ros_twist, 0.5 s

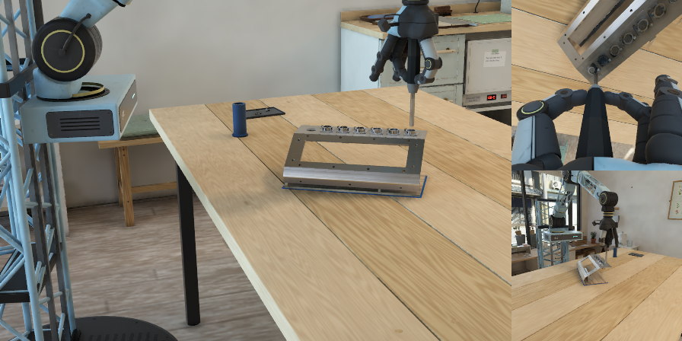R 836 29 230, 0 1 -100, -43 90 1, 21, tips 0 -26 158, 30 107 171, 0 19 160, -30 94 176. Camera 408 -1680 579, 3 95 -31, 100 -4 -3

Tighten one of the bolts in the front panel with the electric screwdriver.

twist: {linear: {x: -0.010, y: 0.002, z: -0.001}, angular: {x: 0.00, y: 0.00, z: 0.00}}
gripper: {position: 0.006}
thumb: {thumb_x: 0.000, thumb_y: 0.000, thumb_z: 0.000}
index: {index_x: 0.000, index_y: 0.000, index_z: 0.000}
middle: {middle_x: 0.000, middle_y: 0.000, middle_z: -0.002}
ring: {ring_x: 0.000, ring_y: 0.000, ring_z: 0.000}
